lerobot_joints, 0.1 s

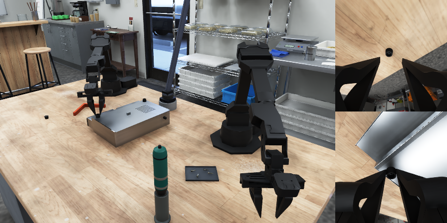R joints 50 34 65 1 67 -1, 417 -34 98, 14 20 -97, -77 63 1, 18. L joints -41 17 101 0 47 0, 410 778 62, 21 18 -96, -67 74 -1, 40. Camera 943 953 587, -64 -65 -41, -71 71 -2
{"right_j1.pos": 50.3, "right_j2.pos": 33.9, "right_j3.pos": 65.3, "right_j4.pos": 1.0, "right_j5.pos": 66.5, "right_j6.pos": -0.6, "right_grip.pos": 27, "left_j1.pos": -41.4, "left_j2.pos": 17.0, "left_j3.pos": 100.6, "left_j4.pos": 0.2, "left_j5.pos": 46.6, "left_j6.pos": 0.5, "left_grip.pos": 60}

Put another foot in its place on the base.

{"right_j1.pos": 50.3, "right_j2.pos": 33.9, "right_j3.pos": 65.7, "right_j4.pos": 1.0, "right_j5.pos": 66.1, "right_j6.pos": -0.7, "right_grip.pos": 21, "left_j1.pos": -41.4, "left_j2.pos": 17.0, "left_j3.pos": 100.6, "left_j4.pos": 0.2, "left_j5.pos": 46.6, "left_j6.pos": 0.5, "left_grip.pos": 60}
